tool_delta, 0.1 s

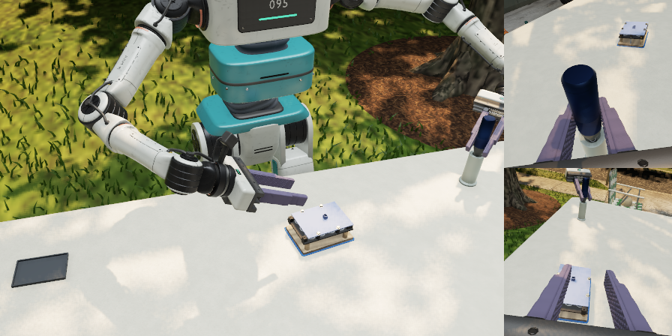R 89 644 778, 83 44 34, 38 -1 -92, 50. L 597 706 1029, -54 52 -66, -77 1 64, 33. Base. Camera 831, 0 60 80, 100 0 0

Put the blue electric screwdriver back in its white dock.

R500500500 L494500504500500500490
